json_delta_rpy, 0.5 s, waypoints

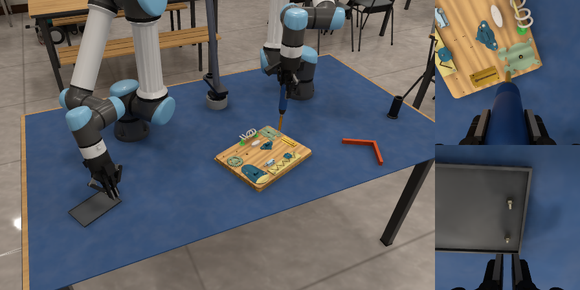R 432 -564 50, 27 14 -95, -49 87 -1, 8. L 348 132 232, 0 0 -100, -100 4 0, 32. Camera 1337 -579 925, -71 31 -63, 40 92 1

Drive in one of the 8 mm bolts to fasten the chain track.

{"right": {"grip": 0.11}, "left": {"position": {"x": -0.3, "y": 1.9, "z": -1.6}, "grip": 0.00}}
